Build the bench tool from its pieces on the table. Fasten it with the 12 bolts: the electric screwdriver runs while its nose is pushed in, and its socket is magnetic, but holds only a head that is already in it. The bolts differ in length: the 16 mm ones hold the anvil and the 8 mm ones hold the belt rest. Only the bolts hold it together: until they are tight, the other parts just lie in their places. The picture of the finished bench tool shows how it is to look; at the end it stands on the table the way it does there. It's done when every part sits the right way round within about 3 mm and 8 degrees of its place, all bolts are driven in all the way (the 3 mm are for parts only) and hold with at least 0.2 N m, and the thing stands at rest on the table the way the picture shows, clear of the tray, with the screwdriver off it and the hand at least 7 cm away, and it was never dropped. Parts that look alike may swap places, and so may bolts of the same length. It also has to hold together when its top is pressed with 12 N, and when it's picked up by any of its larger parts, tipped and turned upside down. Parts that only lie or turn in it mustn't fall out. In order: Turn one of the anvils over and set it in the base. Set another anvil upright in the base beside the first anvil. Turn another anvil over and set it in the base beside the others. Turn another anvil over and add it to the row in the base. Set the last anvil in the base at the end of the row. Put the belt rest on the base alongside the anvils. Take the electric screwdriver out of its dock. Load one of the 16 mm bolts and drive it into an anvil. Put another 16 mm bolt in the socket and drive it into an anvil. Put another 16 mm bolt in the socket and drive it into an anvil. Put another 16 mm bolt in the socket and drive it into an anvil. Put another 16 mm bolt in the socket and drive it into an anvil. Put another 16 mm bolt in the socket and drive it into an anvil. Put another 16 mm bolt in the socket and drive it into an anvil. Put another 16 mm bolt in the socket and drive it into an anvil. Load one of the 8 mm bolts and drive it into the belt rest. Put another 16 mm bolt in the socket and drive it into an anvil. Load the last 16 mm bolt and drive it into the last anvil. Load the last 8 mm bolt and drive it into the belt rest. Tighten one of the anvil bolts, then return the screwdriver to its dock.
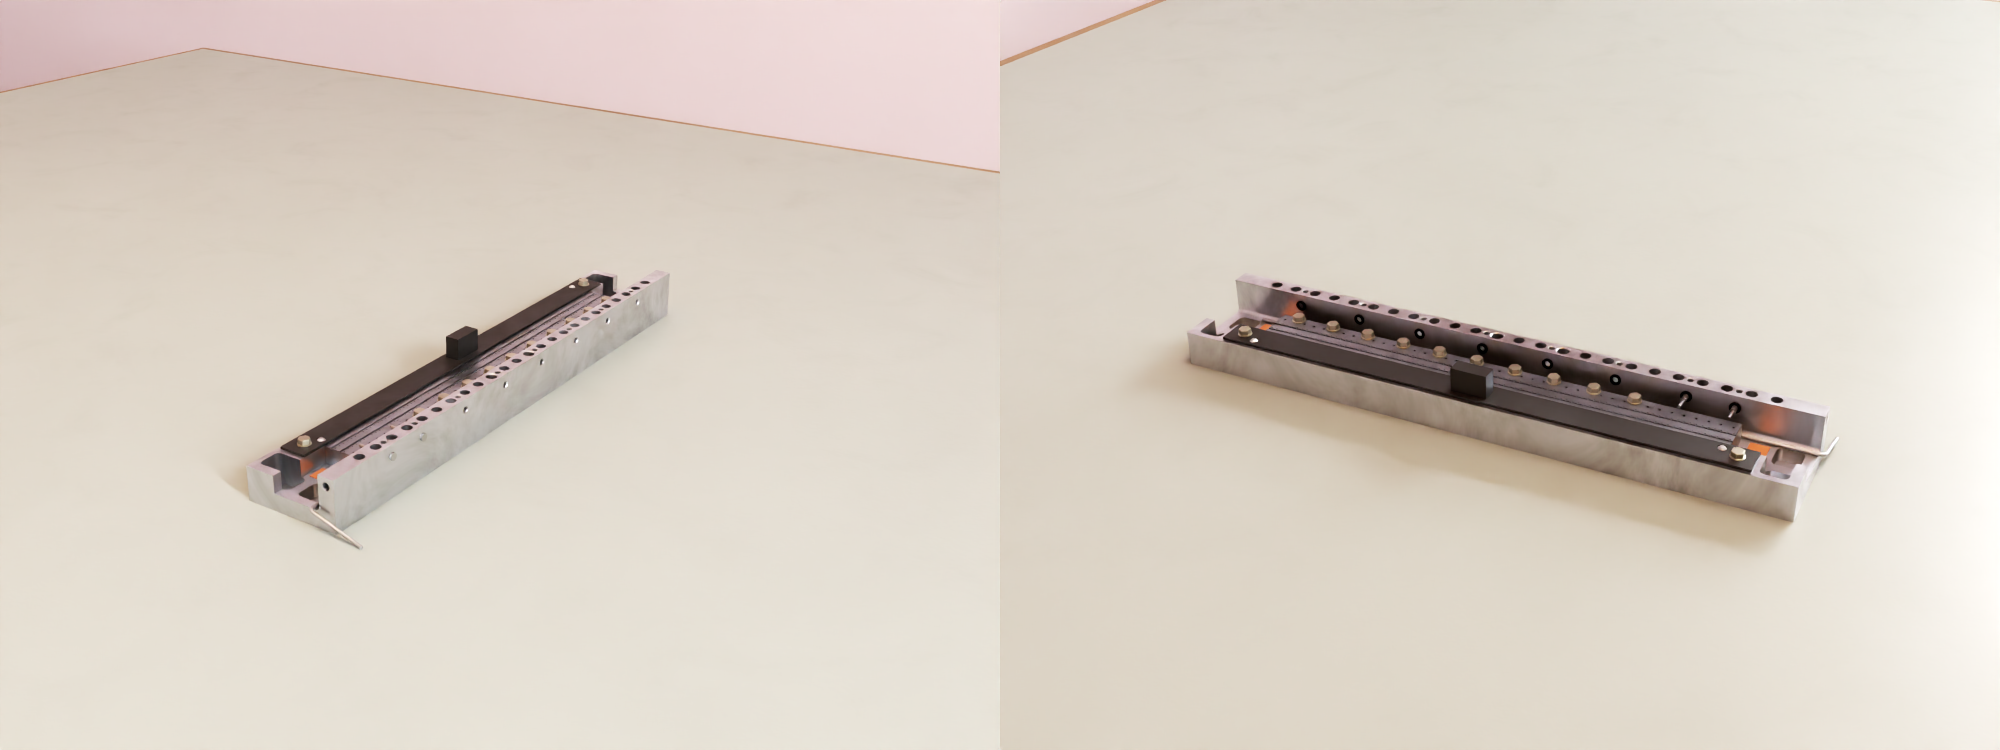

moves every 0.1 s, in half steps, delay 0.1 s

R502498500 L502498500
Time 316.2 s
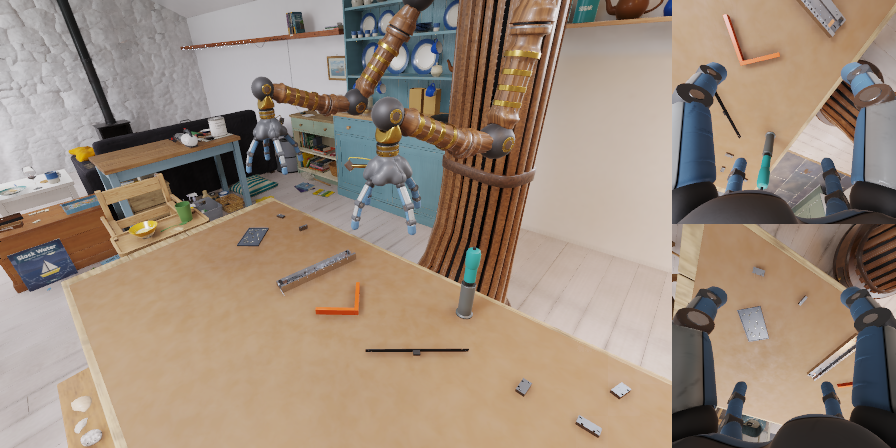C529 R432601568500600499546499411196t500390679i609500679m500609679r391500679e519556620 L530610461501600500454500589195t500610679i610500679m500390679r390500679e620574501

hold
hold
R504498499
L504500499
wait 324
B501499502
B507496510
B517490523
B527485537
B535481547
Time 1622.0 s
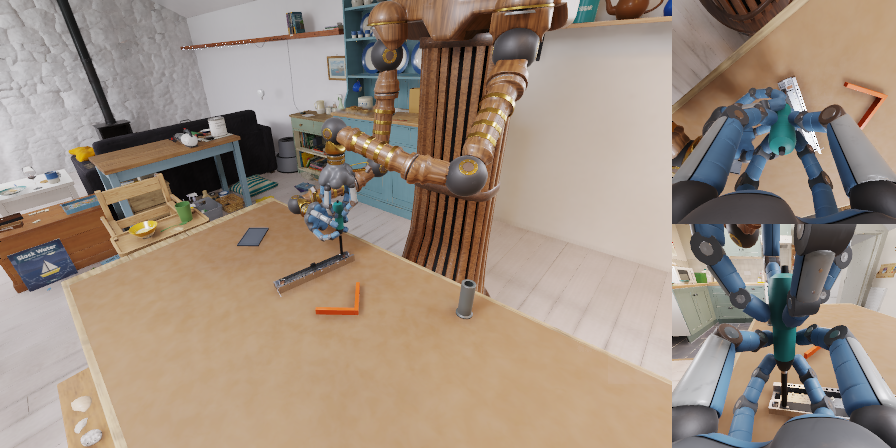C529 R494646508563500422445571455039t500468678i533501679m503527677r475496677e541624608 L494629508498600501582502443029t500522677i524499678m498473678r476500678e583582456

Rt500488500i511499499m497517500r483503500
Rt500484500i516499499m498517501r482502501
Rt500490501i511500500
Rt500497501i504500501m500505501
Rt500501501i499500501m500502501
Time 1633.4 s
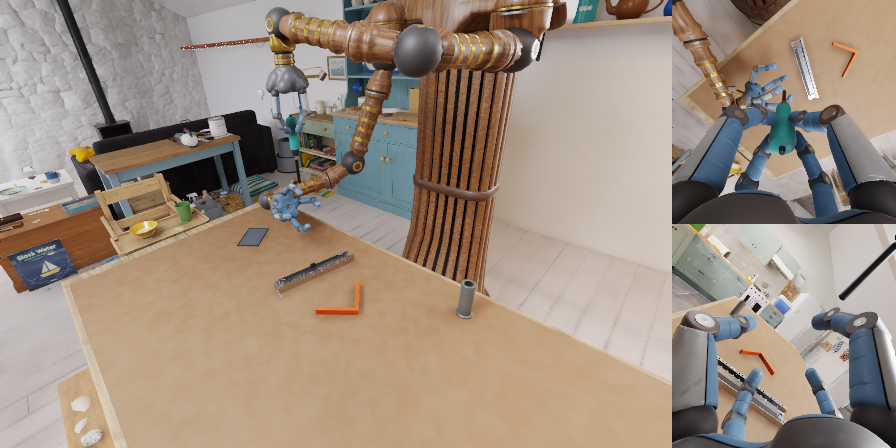C529 R461630517562482423422500437109t500436679i565500679m500564679r436500679e513618605 L462554515499600500582501443029t500522678i524499678m498474678r476501678e548505457

Lt501473483
Lt501473483
Lt501473482m501544467
Lt501473482
Lt501473483
Lt501473483m501543468
Lt501473483
Lt501473483
Lt501473483m501544467
Lt501473483
Lt501473483m501543468
Lt501473483
Lt501473483
Lt501473483m501544467
Lt501473483i459497470
Lt501473483
Lt501473483m501543468
Lt501473483
Lt501473483
Lt501473483
Lt501473483
Lt501473483m501544467
Lt501473483
Lt501473483m501543468
Lt501473483
Lt501473483
Lt501473483m501544467
Lt501473483r544498467
Lt501473483m501543468
Lt501473483
Lt501473483
Lt501473483m501544467
Lt501473483
Lt501473483
Lt501473483m501543468
Lt501473483
Lt501473483
Lt501473483m501544467
Lt501473483
Lt501473483
Lt501473483m501543468
Lt501473483
Lt501473483
Lt501473483m501544467
Lt501473483
Lt501473483
Lt501473483m501543468
Lt501473483
Lt501473483
Lt501473483m501544467
Lt501473483
Lt501473483
Lt501473483m501543468
Lt501473483
Lt501473483
Lt501473483m501544467
Lt501473483
Lt501473483
Lt501473483m501543468
Lt501473483
Lt501473483
Lt501473483m501544467
Lt501473483
Lt501473483
Lt501473483m501543468
Lt501473483
Lt501473483
Lt501473483m501544467
Lt501473483
Lt501473483
Lt501473483m501543468
Lt501473483
Lt501473483
Lt501473483m501544467
Lt501473483
Lt501473483
Lt501473483m501543468
Lt501473483
Lt501473483
Lt501473483m501544467
R502498500t500501500i499500500m500499500r501500500 L504498499t501473483
R494502493507498494500 L504510491t501473483
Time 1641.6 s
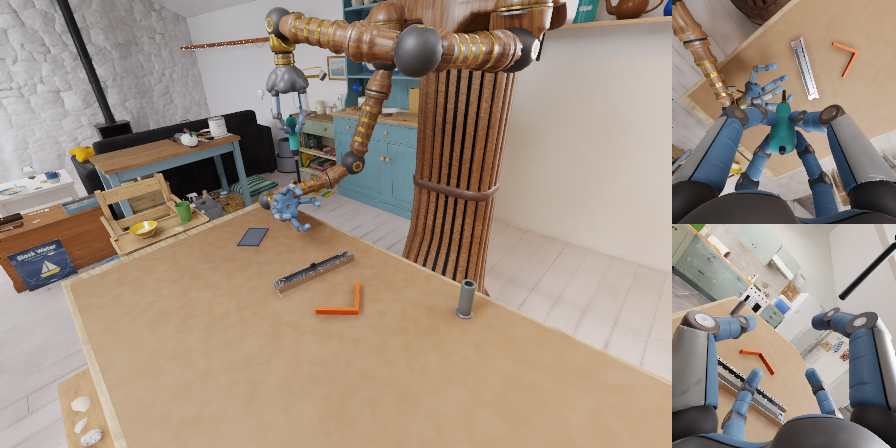C529 R461630517562482423422500437109t500436679i565500679m500564679r436500679e513618605 L462554515499600500582501443029t500522678i524499678m498474678r476501678e548505457

R485506485518498488500t500502500i498500500m500498500 L502524481t501473483m501543468e505512493
R473512477528496480500t500502500i497500500m500497500r503500500 L502542471t501473483
R465518471535494472500t500509498i487500498m500487498r513500498 L500556463t501473483
R458520464540494469500t500519496i473500494m500473494r527500494 L499570457t501473483m501544467e513540483
R455520462542496467500t500526493i464500489m500464488r536500489e430458478 L497576456t501473483
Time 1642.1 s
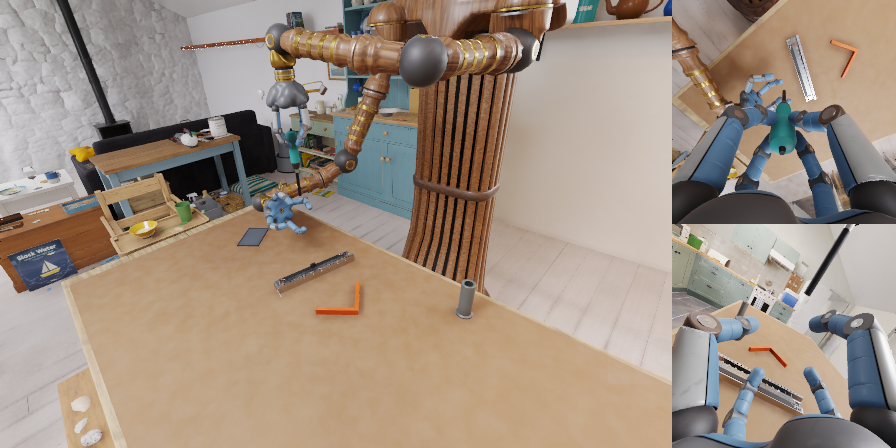C529 R453634511563488423428529437094t500443678i556500678m500556678r444500678e505615603 L461566508499600501582501443029t500522678i524499678m498474678r476501678e550510454

R460518466540498469500t500497502i505500502m500506502r495500502 L501578455t501473483m501543468
R468516472535498474500t500491504i515500506m500515506r485500506 L501576455t501473483
R475512479529500482500t500487504i520500506m500520506r480500506 L502578453t501473483
R480506482523500485500t500498501i506500502m500506502r494500502 L502576451t501473483m501544467e514542489
R487504486516500490500t500498500i503500500m500503500r497500500 L504576452t501473483
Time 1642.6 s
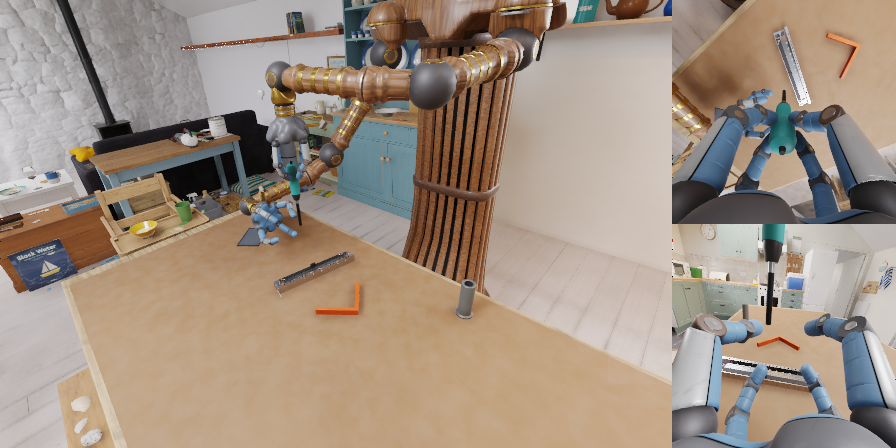C529 R444639504563497422441563449086t500447679i552500679m500552679r448500679e490605597 L460586496499600501582501443029t500522678i524499678m498474678r476501678e555522449

R492502491511500494500t500499500i501500500 L506572452t501473483
R497500495r499500500 L505566454t501473483r543497467e513534495
R502498498502502500500 L503560458t501473483
R504496501 L503552467t501474483
L503544475t501474483
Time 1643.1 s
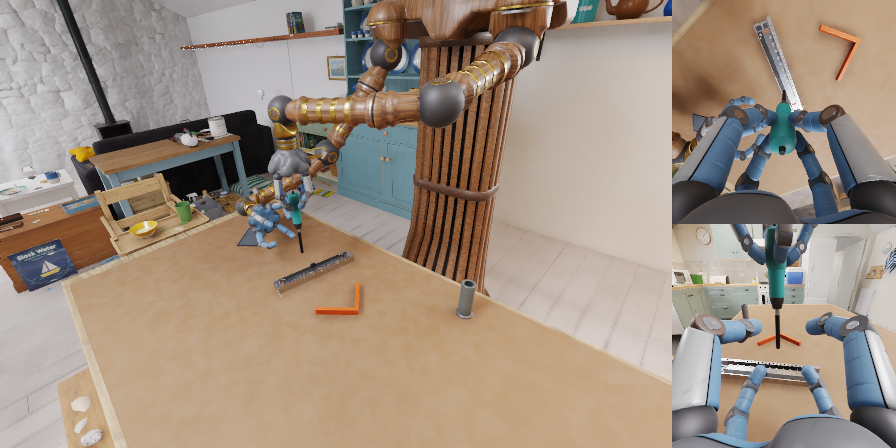C529 R441641501563500422445571455090t500445679i554500679m500555679r445500679e486601595 L460608482499600501582501443029t500522678i524499678m498474678r476501678e559532447

L503532483t501474483e499516504
L502528489500500500500t501474483
L501526496t501474483
L502526500t501474483
L504520501t501474483
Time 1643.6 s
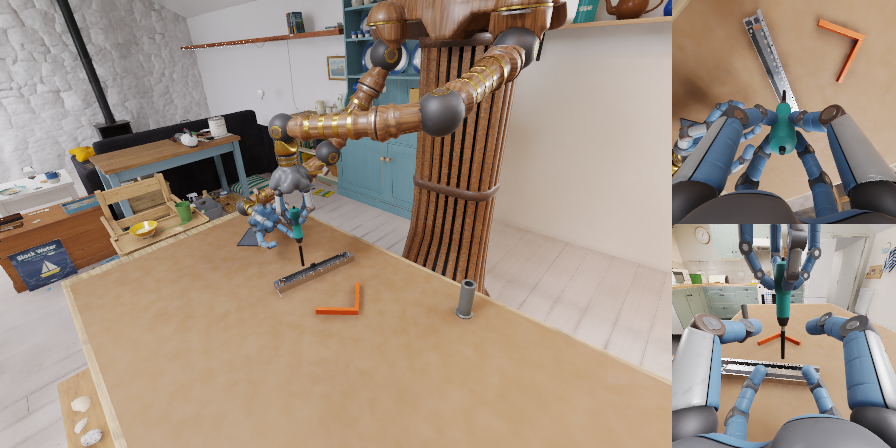C529 R441641501563500422445571456090t500445679i554500679m500555679r445500679e486602595 L460618479499600501582501443029t500522678i524499678m498474678r476501678e560537447

L504514501500500502500t501474483
Lt501474483
Lt501474483
L502496502t501474483
Lt501474483
Lt501474483
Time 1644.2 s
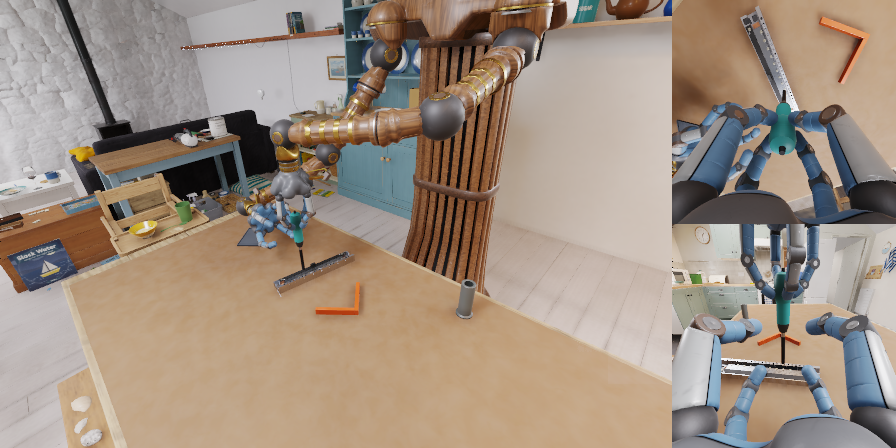C529 R441641501563500422445571455090t500445679i554500679m500555679r445500679e486602595 L460622479499600501582502443029t500522678i524499678m498474678r476501678e561540448

L504496499t501474483
Lt501474483
Lt501474483
Lt501474483
Lt501474483
Lt501474483
Lt501474483
Lt501474483i458498469
Lt501474483
Lt501474483
Lt501474483
Lt501474484
Lt501474484
Lt501474483i458497469
Lt501474483
Lt501474483
Lt501474483
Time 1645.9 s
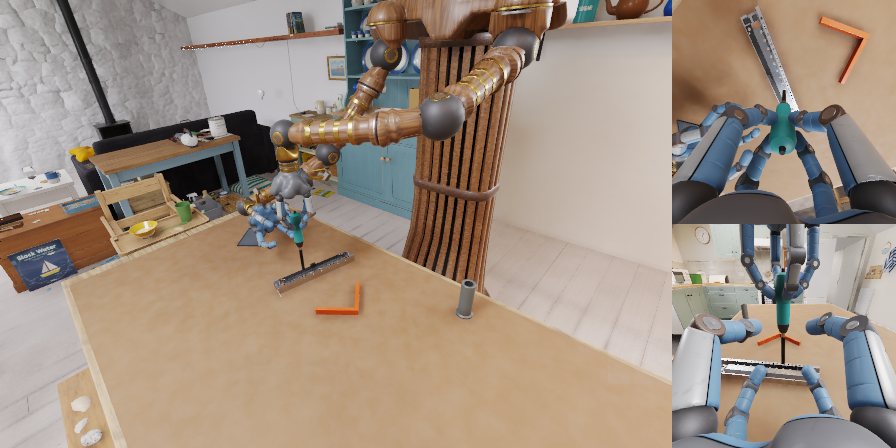C529 R441641501563500422445571455090t500445679i554500679m500555679r445500679e486602595 L460622479499600501582502443029t500522678i524499678m498474678r476501678e561540448

Lt501474483
Lt501474483
Lt501474483
Lt501474483
Lt501474483
Lt501474483
Lt501474484r543498468
Lt501474484
Lt501474484
Lt501474484
Lt501474484
Lt501474483
Lt501474483
Lt501474483
Lt501474484
Lt501474484
Lt502474484
Lt502474484
Lt502474484
Lt502474484
Lt502474484
Lt502474484
Lt502474484
Lt502474484
Lt502474484
Lt502474484
Lt502474484
Lt502474484
Lt502474484
Lt502474484
Lt502474484
Lt502474484
Lt502474484
Lt502474484
Lt502474484
Lt502474484
Lt502474484
Lt502474484
Lt502474484
Lt502474484
Lt502474484
Lt502474484
Lt502474484
Lt502474484
Lt502474484
Lt502474484
Lt502474484
Lt502474484
Lt502474484
Lt502474484
Lt502474484
Lt502474484
Lt502474484
Lt502474484
Lt502474484
Lt502474484
Lt502474484
Lt502474484
Lt502474484
Lt502474484
Lt502474484
Lt502474484
Lt502474484
Lt502474484
Lt502474484
Lt502474484
Lt502474484
Lt502474484
Lt502474484
Lt502474484
Lt502474484
Lt502474484
Lt502474484
Lt502474484
Lt502474484
Lt502474484
Lt502474484
Lt502474484
Lt502474484
Lt502474484
Lt502474484
Lt502474484
Lt502474483
Lt502474483
Lt502474483
Lt502474483
Lt502474484
Lt502474484
Lt502474484
Lt502474483
Lt502474483
Lt502474484
Lt502474484
Lt502474484
Lt502474484
Lt502474483i458497468
Lt502474483
Lt502474484
Lt502474484
Lt502474484
Lt502474484
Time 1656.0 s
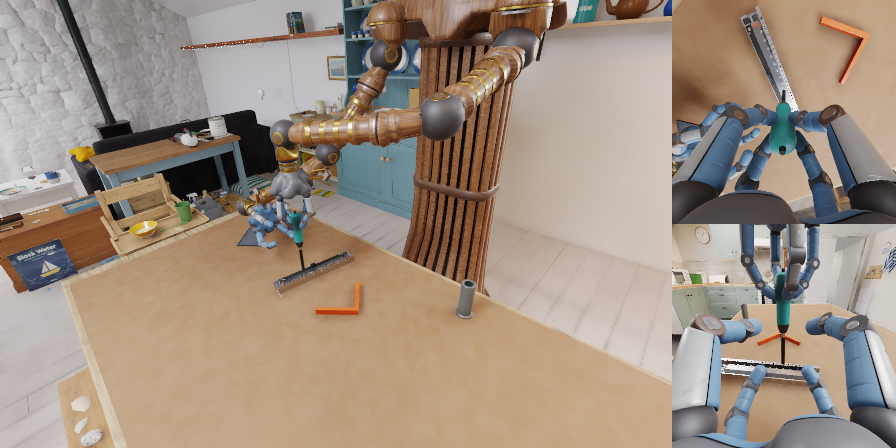C529 R441641501563500422445571455090t500445679i554500679m500555679r445500679e486602595 L460622479499600501582502443029t500522678i524499678m498474678r476501678e561540448

Lt502474484
Lt502474484
Lt502474484
Lt502474484
Lt502474484
Lt502474484
Lt502474484
Lt502474484
Lt502474484
Lt502474484
Lt502474484
Lt502474484
Lt502474484
Lt502474484
Lt502474484
Lt502474484
Lt502474484
Lt502474484
Lt502474484
Lt502474484
Lt502474484
Lt502474484
Lt502474484
L504500499t502474484
L502504500t502474484
L502510500t502474484e493502508
L504512501t502474484
L506510499t502474484
L505508497t502474484
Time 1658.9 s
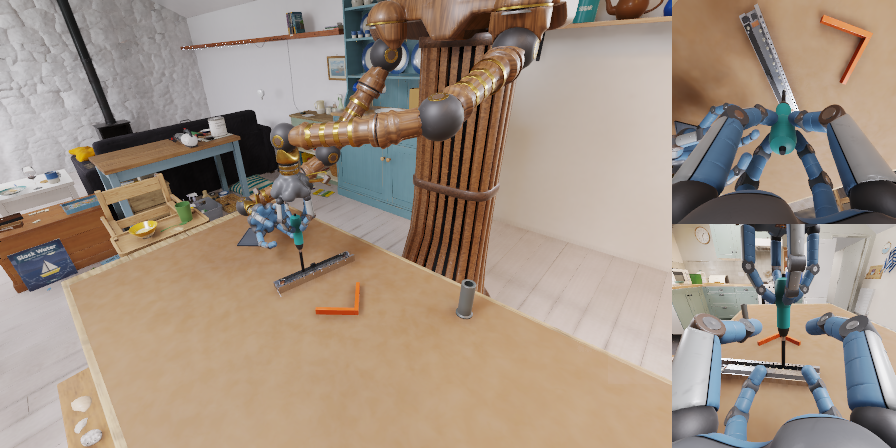C529 R441641501563500422445571455090t500445679i554500679m500555679r445500679e486602595 L460624479499600501582502443029t500522678i524499678m498474678r476501678e560540448

L503506497t502474484
L504504499t502474484
Lt502474484
L504498501t502474484
L502500502t502474484
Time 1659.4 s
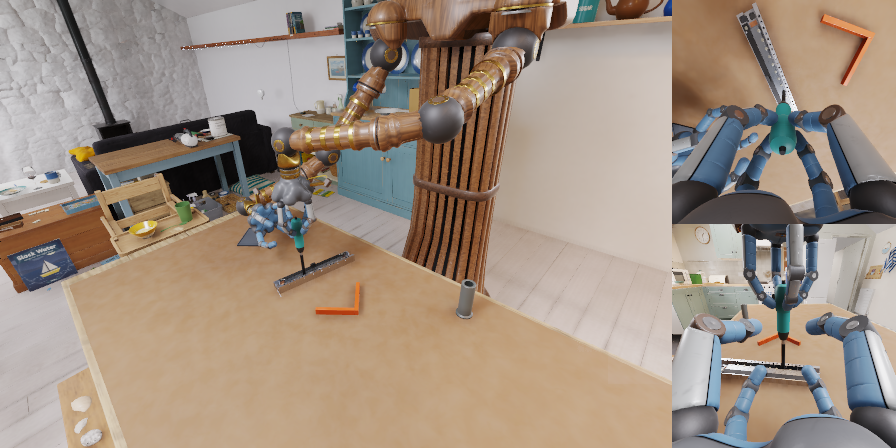C529 R441641501563500422445571455090t500445679i554500679m500555679r445500679e486602595 L460627479499600501582502443029t500522678i524499678m498474678r476501678e561542448

Lt502474484
L502498500t502474484
L504500499t502474484
L504500501t502474484
Lt502474483
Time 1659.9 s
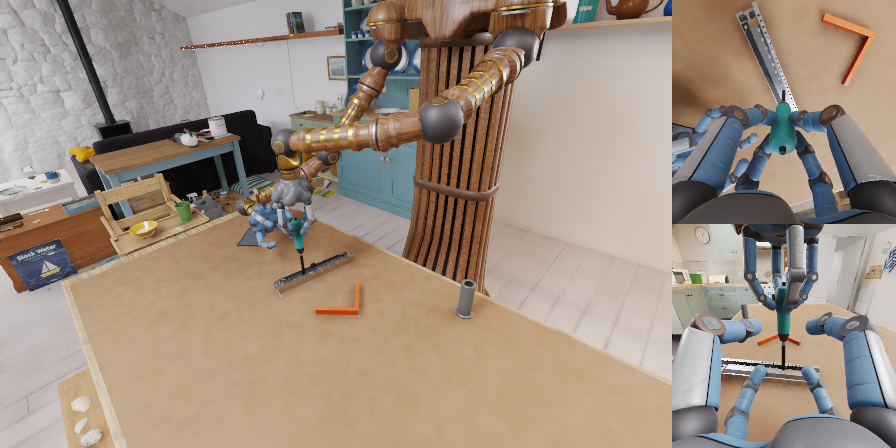C529 R441641501563500422445571455090t500445679i554500679m500555679r445500679e486602595 L460628479499600501582502443029t500522678i524499678m498474677r476501678e561542449

L502500502t502474483
Lt502474484r542498469
L504500499t502474484
Lt502474484
Lt502474484m501543468
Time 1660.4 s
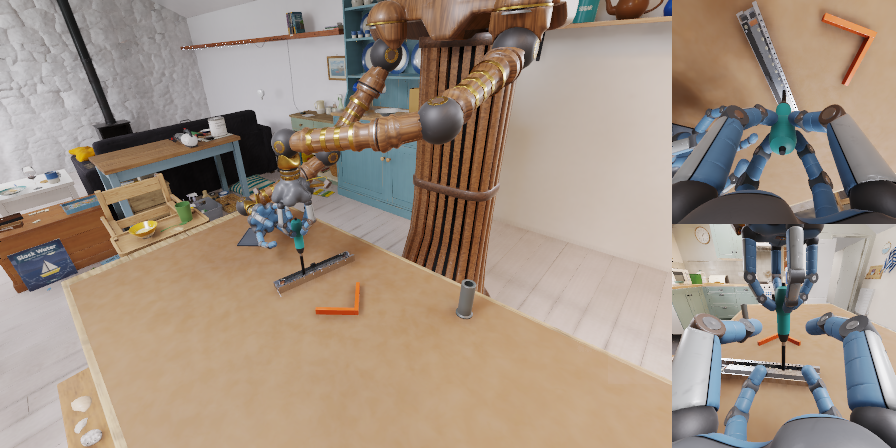C529 R441641501563500422445571455090t500445679i554500679m500555679r445500679e486602595 L460628479499600501582502443029t500522678i524499677m498474677r476501678e561542449

Lt502474484
Lt502474484
Lt502474483m501544467
Lt502474483
Lt502474484
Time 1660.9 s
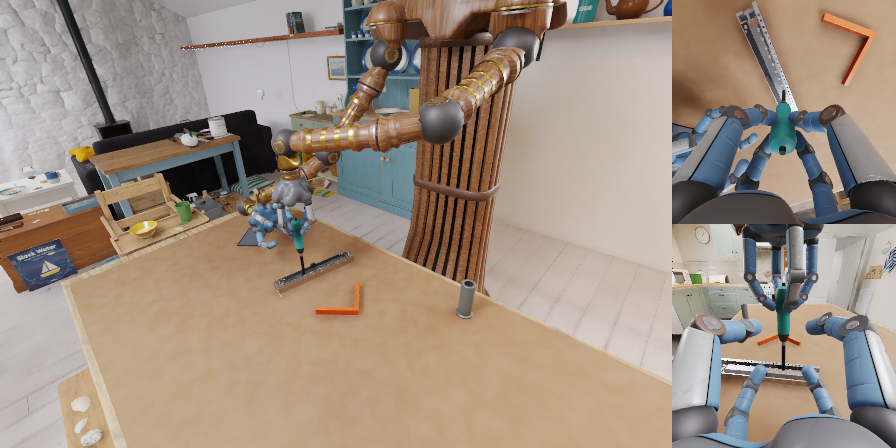C529 R441641501563500422445571455090t500445679i554500679m500555679r445500679e486602595 L460628479499600501582502443029t500522678i524499677m498474677r476501678e561542449

Lt502474484m501543468
Lt502474484
Lt502474484
Lt502474483m501544467
Lt502474483
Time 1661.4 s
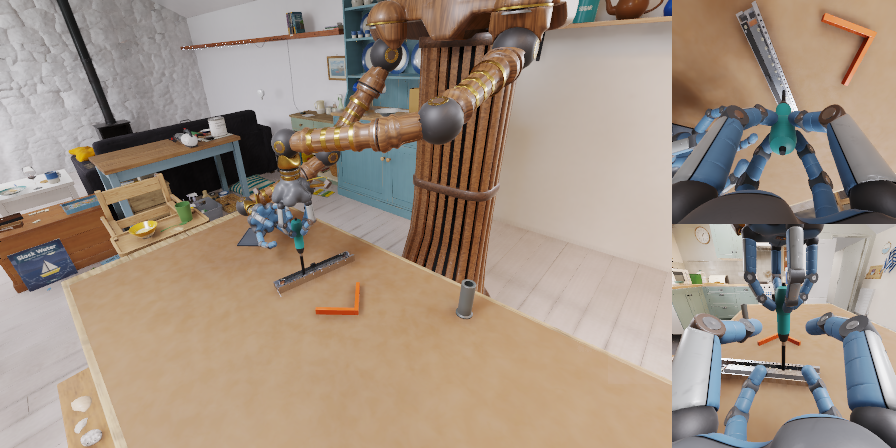C529 R441641501563500422445571455090t500445679i554500679m500555679r445500679e486602595 L460628479499600501582502443029t500522678i524499677m498474677r476501678e561542449

Lt502474484
Lt502474484m501543468
Lt502474484
Lt502474484
Lt502474483m501544467
Lt502474484r542497469
Lt502474484
Lt502474484m501543468
Lt502474484
Lt502474484
Lt502474484
Lt502474484
Lt502474484
Lt502474484
Lt502474484
Lt502474484
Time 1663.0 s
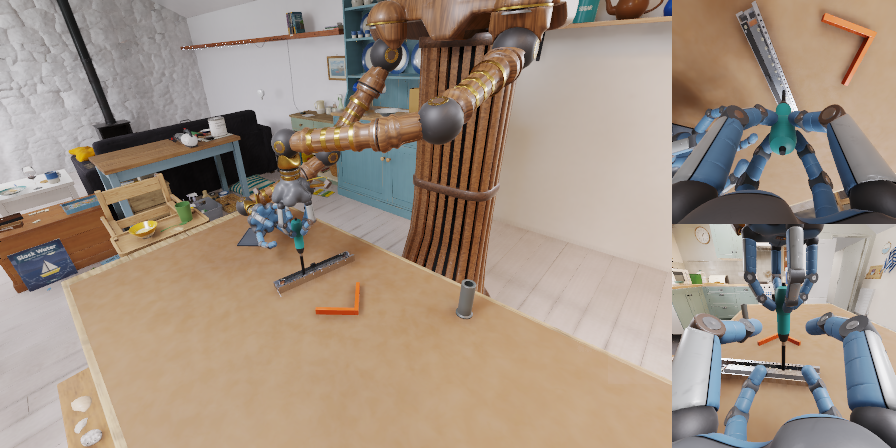C529 R441641501563500422445571455090t500445679i554500679m500555679r445500679e486602595 L460628479499600501582502443029t500522678i524499677m498474677r476501678e561542449

Lt502474484
Lt502474484
Lt502474484
Lt502474484
Lt502474484
Lt502474484
Lt502474484
Lt502474484
Lt502474484
Lt502474484
Lt502474484
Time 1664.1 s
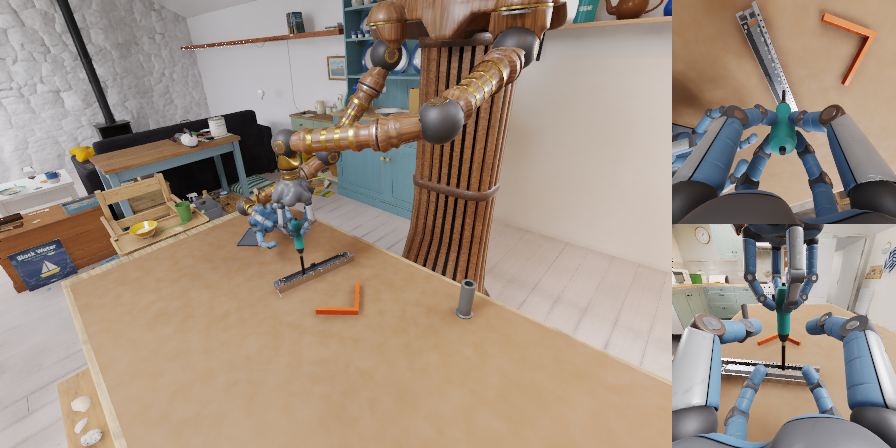C529 R441641501563500422445571455090t500445679i554500679m500555679r445500679e486602595 L460628479499600501582502443029t500522678i524499677m498474677r476501678e561542449

Lt502474484
Lt502474484
Lt502474484
Lt502474484
Lt502474484
Lt502474484
Lt502474484
Lt502474484
Lt502474484m502543467
Lt502474484
Lt502474484m502543468
